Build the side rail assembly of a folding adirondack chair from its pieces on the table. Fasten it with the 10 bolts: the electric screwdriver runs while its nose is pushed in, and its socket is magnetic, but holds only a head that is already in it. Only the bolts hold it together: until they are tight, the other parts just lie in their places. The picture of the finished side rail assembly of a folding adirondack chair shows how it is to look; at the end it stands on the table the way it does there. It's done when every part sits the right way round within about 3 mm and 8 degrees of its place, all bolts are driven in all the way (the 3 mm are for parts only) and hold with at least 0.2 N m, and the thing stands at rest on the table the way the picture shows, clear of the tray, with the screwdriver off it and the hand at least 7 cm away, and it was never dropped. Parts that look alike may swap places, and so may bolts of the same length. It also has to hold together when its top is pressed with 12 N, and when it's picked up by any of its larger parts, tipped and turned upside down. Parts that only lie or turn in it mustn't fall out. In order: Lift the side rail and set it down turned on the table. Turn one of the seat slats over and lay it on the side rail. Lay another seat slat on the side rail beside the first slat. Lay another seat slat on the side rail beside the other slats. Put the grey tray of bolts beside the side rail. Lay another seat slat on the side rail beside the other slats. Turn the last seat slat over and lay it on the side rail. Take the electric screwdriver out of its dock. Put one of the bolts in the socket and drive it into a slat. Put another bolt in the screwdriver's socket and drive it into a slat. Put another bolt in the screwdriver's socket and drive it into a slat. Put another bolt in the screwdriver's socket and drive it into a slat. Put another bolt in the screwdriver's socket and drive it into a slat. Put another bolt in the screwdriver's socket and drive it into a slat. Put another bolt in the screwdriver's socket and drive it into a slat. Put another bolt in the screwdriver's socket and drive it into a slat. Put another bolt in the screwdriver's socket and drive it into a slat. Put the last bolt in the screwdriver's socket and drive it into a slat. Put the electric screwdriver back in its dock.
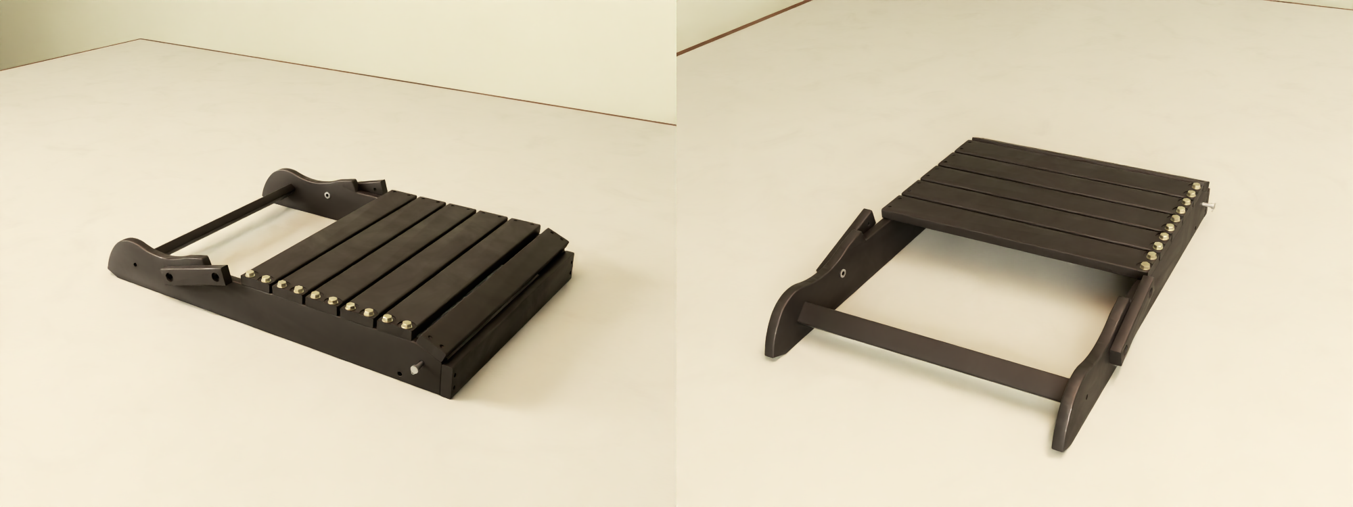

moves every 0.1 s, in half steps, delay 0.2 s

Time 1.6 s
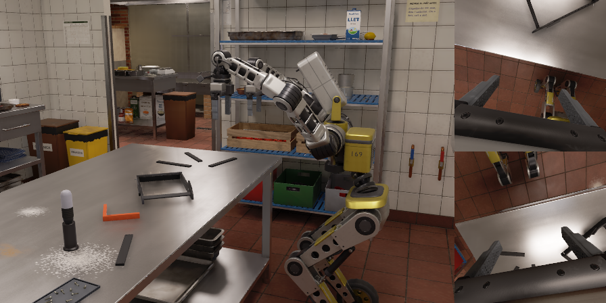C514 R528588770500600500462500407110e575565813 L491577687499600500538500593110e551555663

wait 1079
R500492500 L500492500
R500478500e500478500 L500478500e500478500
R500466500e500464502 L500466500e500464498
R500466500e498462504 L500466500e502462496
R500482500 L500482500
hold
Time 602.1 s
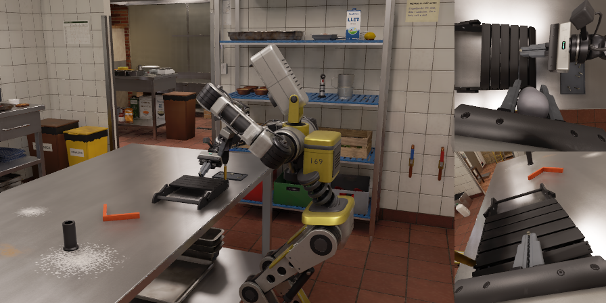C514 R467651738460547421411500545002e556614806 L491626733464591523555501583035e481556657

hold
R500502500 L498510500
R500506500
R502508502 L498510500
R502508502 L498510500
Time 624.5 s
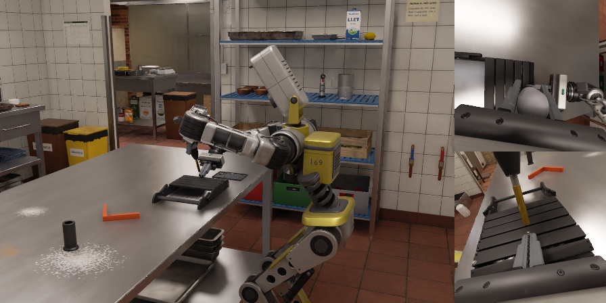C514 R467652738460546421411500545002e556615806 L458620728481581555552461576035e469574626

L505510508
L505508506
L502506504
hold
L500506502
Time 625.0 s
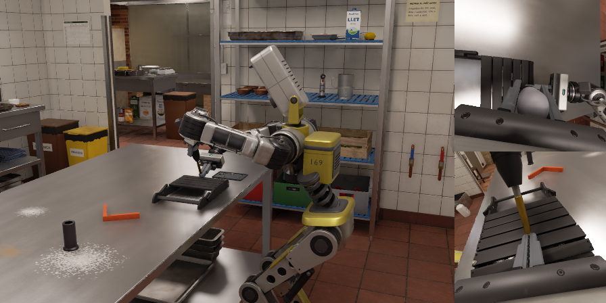C514 R467652738460546421411500545002e556615806 L459623730480581555552461576035e468575628

L500508504
L500508504e500496504
L502508504
L502510504
L502510504
L502508504
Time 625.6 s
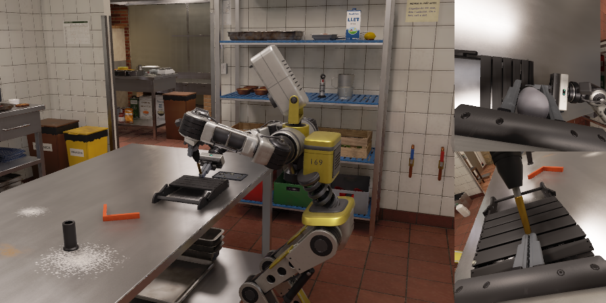C514 R467652738460546421411500545002e556615806 L459623730480581555552461576035e468574628

L502508504502500498500
L502508504
R500506498502500498500
L502506502
L500504502
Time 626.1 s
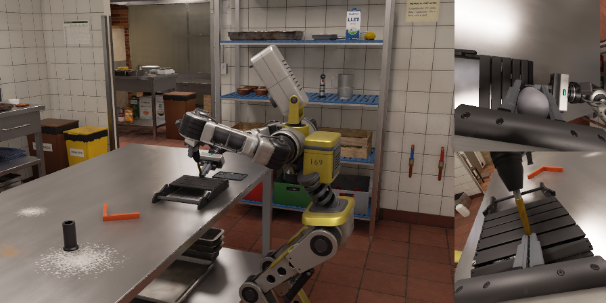C514 R467652738460546421411500545002e556615806 L459624730480581555552461576035e468575628

L500502500
L502500500
hold
hold
hold
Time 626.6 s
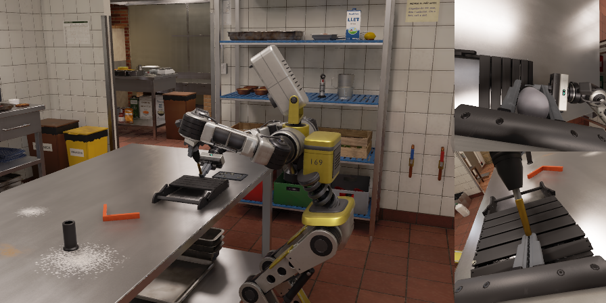C514 R467652738460547421411500545002e556615806 L459624730480581555552461576035e468575628

hold
hold
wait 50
R500506498500500500514
R500506498500500500511
hold
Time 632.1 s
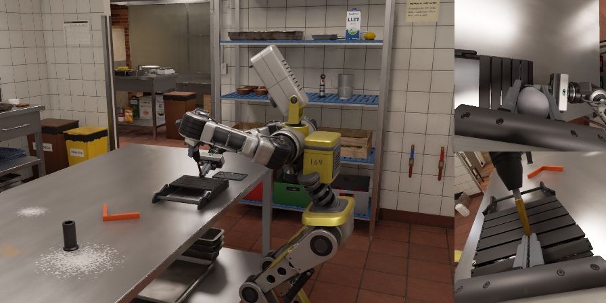C514 R467652738460547421411500545003e556615806 L460624730480581555552461576035e468575628

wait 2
R502506500
R502504500
R502502502 L498498500
R505498510
R508492517 L500496498
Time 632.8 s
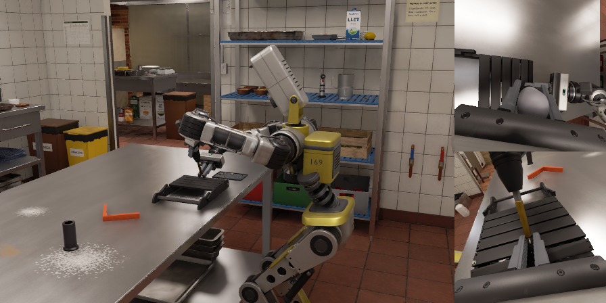C514 R467652738460546421411500545013e556615806 L460624730481581555552461576035e468575628

R515482527 L504494498498500500500
R524476536 L510492499496500502500
R533476547500502496497 L524494501492500505500
R542478554499504492506 L542494500487500507500
R546484553498510482514 L556494498481500510500
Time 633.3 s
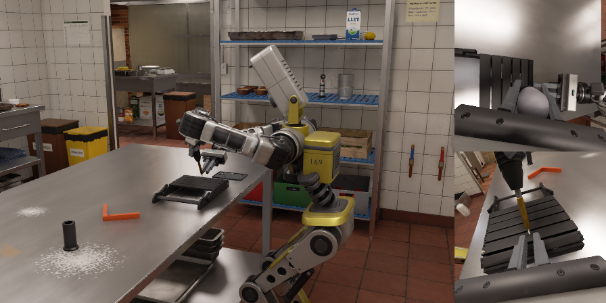C514 R473648746460547421411501546009e564612809 L462623730480582553552464577035e469573629

R547490547496520466500e548464513 L566490497477500511500
R542496538494532448486 L570490499475500511500
R533500527493542434500 L572488498475500513500
R528506519494550428500 L568492499477500512500e538456558
R526506515494556428500 L560492500479500510500
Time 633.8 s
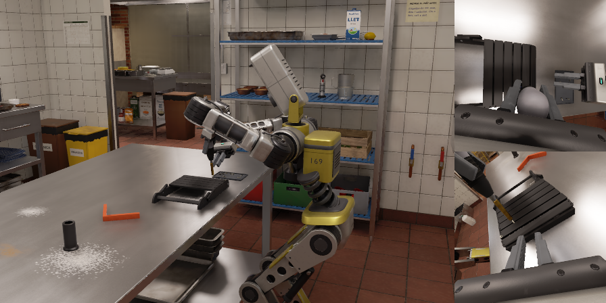C514 R484646758462558428430533563009e575604812 L479621730470589535555486582035e474561642

R528506515495560430500 L546496499483500508500
R528506517497562432500e506462499 L532500499490500505500
R528508515497566436500 L518504498496500502500
R528506515499570438500 L508502499498500500500
R530506517500572442500 L502502502
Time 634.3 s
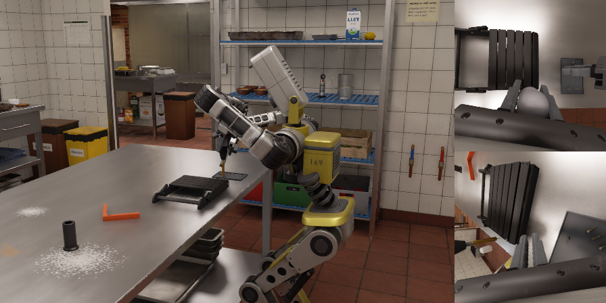C514 R491647762469577444503559581009e577595812 L490621729464590524555500583035e481555652

R530506517502574445500
R530506517505576449500e500470496
R528506515505578451500
R528506517507582455500 L500498498
R530506517510584459500
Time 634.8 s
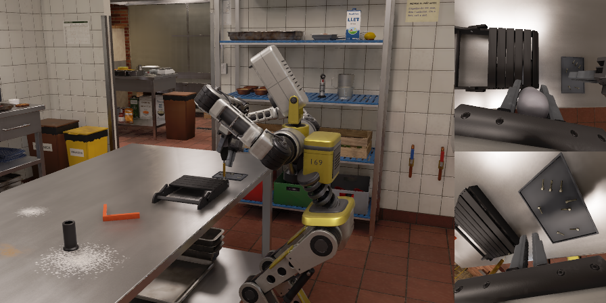C514 R499649766479591464576538552009e577588811 L490621729464590523555500583035e481555653

R530502517510584465500e495472494
R528502517513586468500 L500498500
R528502517515586472500
R528506517516584476500
R526512517516574480500
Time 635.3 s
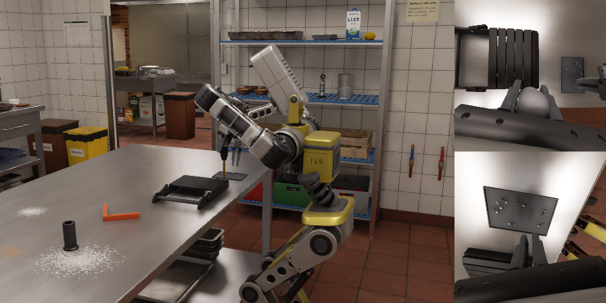C514 R507650771490599486598507482009e576582809 L490621729464590523555500583035e481555652

R521522512512558485500
R513526507509538491500
R508526503504518496500
R504520500500506498500e496516502
R502512500
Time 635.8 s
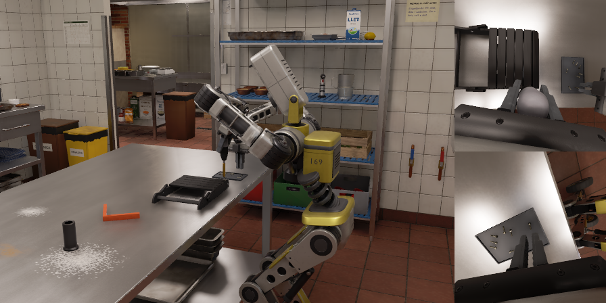C514 R511655774499600499581501441009e573581809 L490621729464590523555500583035e481555652

R498504500
hold
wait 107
R502504500 L500500500
R502510500 L502502500
R500518500 L502504500
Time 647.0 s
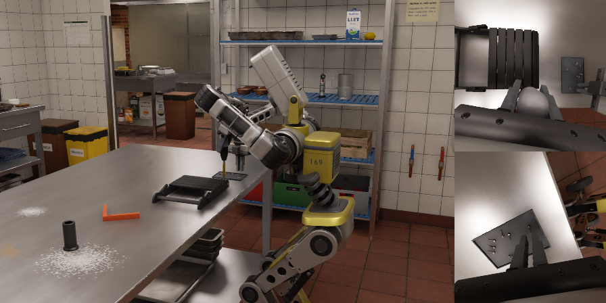C514 R511657774499600498580500441009e572583809 L490621729464590523555500583035e481555652

R498522500 L500506498
R500522498 L500506498
R500520498 L500504500
R500516500
R500510500 L500500500
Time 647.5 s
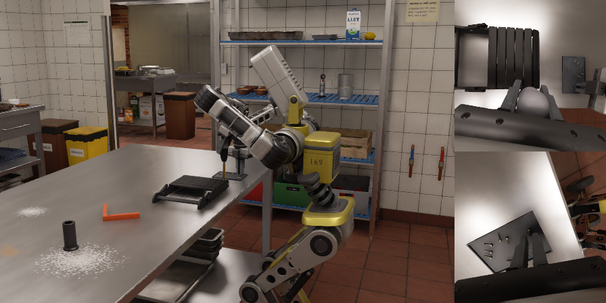C514 R512662773499600498580500441009e571584809 L490623729464590523555500583035e480556653

R502506500 L500500500
L500502500
hold
hold
R500500500502500500491 L500500500
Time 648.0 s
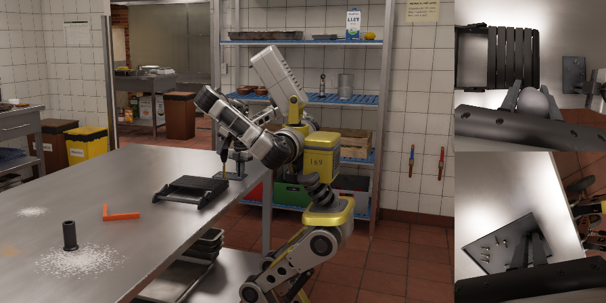C514 R512664773499600498580500441009e571585809 L490623729464590523555501583035e480556653

hold
R500500500500500500500
R500500500
hold
hold
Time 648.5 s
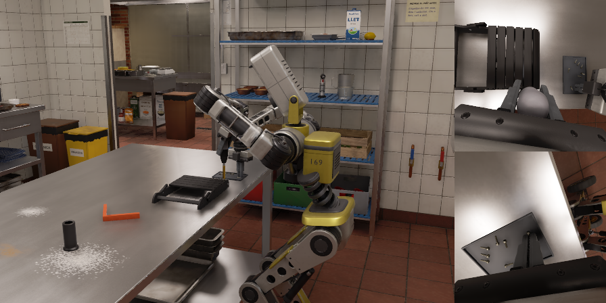C514 R512664773499600499580500440002e570585809 L490624729464591523555501583035e480556653

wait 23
R500494500
R500484500 L500500500
R498474498498492502500 L500502500
R493468495494480505500
R485470492491460511500 L502502500
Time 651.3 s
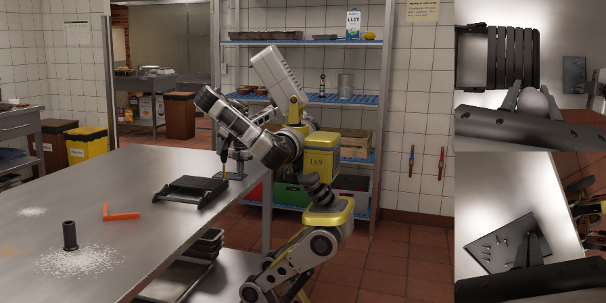C514 R512661773499600499581500441002e572584809 L490624729464591523555500583035e480556653

R477476490488442515500
R472484485484426520500
R472488481484418524500e510510503 L500500500
R472490481485416528500 L500502500
R470488481487416532500
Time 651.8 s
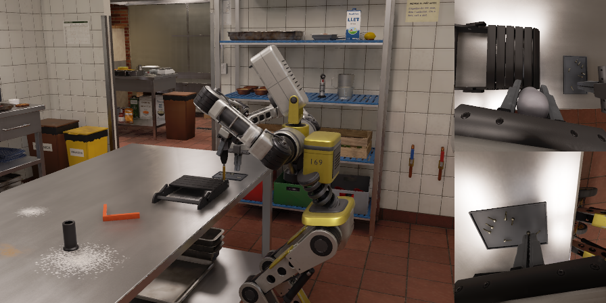C514 R506655770490598485599508486002e575586810 L490625729464590523555501583035e480556653

R470488483490418535500 L500500502
R470488483490418539500 L500500500
R470490483493420545500 L500500500
R470490481495422549500 L500500500
R470488483495424551500
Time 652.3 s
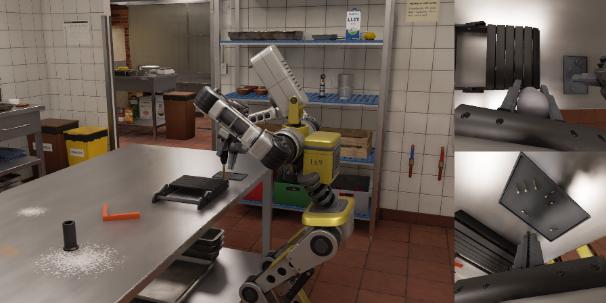C514 R498652766480591463575539553002e576592811 L490625729464591523555501583035e480557653

R470488485498426553500e496518500
R470488483500430558500 Le502498500
R470488483501432562500
R470488483503434564500
R470488483503436566500
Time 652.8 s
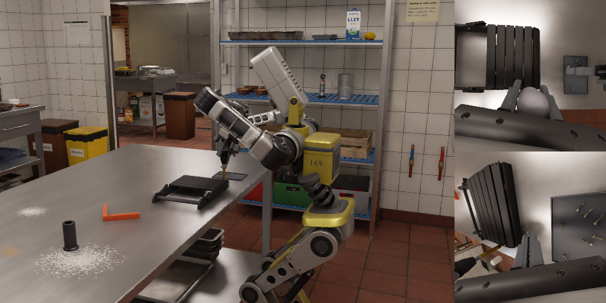C514 R490649761469577444502559581002e576597812 L490625729464591523555501583035e480556653

R470486481505440570500
R472488481506444572500
R471492477507450570500
R469494473507456566500
R464498464506466554500
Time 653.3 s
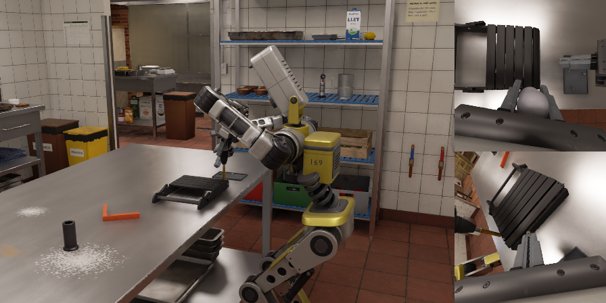C514 R482646756462558428429533563002e572606811 L490625729464591523555501583035e480557653

R459502454504478540500
R456508444502488522500
R458514444501496510500
R469518453
R480522466500500500500e471504489
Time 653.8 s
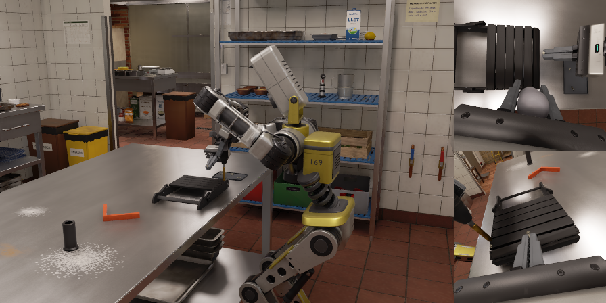C514 R472646745461547421411500545002e561613808 L490625729464591523555501583035e480557653

R488518479
R493510487
hold
R500502498
hold
